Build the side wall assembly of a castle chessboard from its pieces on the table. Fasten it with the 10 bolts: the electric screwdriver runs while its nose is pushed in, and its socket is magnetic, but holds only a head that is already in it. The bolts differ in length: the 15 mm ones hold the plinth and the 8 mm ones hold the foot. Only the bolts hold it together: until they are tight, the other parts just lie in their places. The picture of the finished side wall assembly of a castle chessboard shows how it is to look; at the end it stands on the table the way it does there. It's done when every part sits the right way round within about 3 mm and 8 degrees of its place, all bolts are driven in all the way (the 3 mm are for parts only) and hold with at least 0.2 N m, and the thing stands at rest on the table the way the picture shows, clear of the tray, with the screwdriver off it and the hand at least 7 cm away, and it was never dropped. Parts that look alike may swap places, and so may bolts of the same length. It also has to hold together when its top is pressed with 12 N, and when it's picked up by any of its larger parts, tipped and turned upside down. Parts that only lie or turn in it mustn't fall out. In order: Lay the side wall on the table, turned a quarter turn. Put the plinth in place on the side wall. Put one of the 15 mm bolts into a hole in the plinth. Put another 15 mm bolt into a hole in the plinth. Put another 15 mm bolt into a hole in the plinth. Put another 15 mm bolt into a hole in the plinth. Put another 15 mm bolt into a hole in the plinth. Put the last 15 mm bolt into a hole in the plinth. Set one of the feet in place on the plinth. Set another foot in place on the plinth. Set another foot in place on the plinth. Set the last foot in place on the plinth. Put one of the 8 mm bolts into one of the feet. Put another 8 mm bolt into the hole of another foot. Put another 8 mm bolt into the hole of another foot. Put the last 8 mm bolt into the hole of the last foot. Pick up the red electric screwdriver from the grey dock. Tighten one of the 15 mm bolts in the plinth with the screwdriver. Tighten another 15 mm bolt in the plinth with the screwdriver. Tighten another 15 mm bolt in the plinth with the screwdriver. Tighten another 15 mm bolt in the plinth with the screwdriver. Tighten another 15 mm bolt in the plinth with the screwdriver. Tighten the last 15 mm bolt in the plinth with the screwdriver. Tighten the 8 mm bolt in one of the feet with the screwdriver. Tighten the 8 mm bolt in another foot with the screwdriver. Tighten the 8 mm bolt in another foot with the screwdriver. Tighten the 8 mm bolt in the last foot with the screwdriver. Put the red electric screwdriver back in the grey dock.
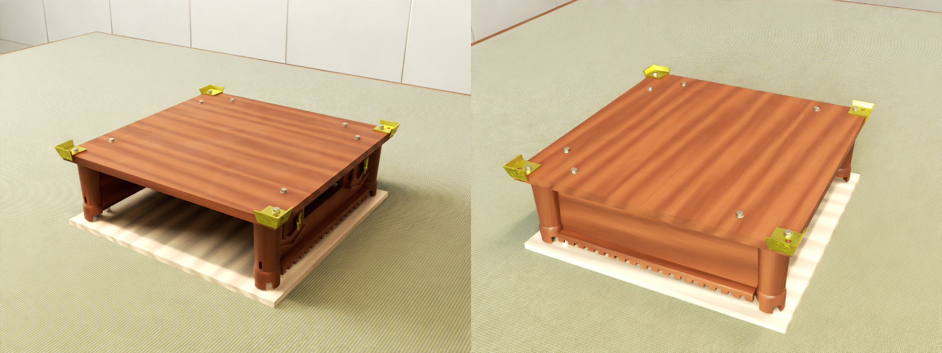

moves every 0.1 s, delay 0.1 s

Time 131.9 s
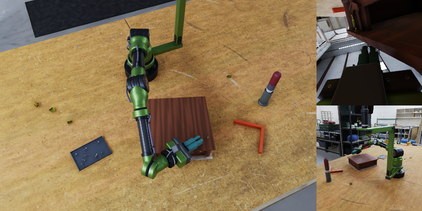C554 R541738384582509557443500582006e481705423

R506502501
R503503501
R501503500
R500504500
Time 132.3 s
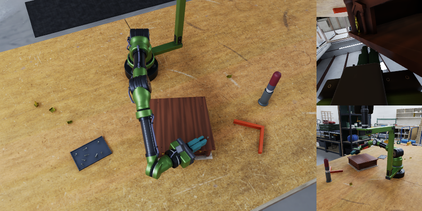C554 R544739385582509557443500582006e483706423

R500504500
R500504500
R500503499
R500502499
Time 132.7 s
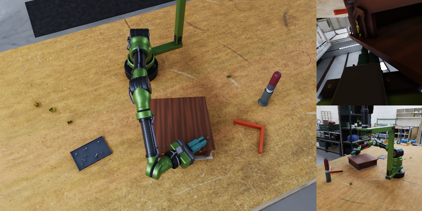C554 R544741385582509556443500582006e483707423

R500502500
hold
R500502500
hold
hold
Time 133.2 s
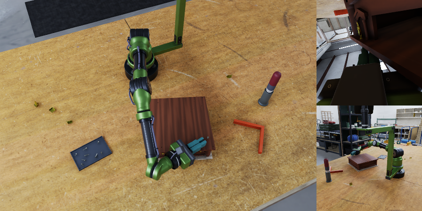C554 R544741384582509557443500582006e483708423

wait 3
R500501501
hold
R500501501
hold
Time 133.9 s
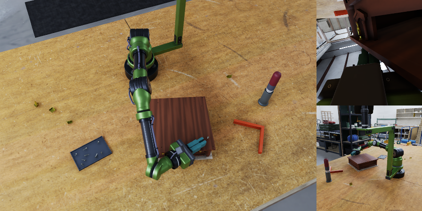C554 R544742385582510556443500582006e483708423

hold
hold
hold
hold
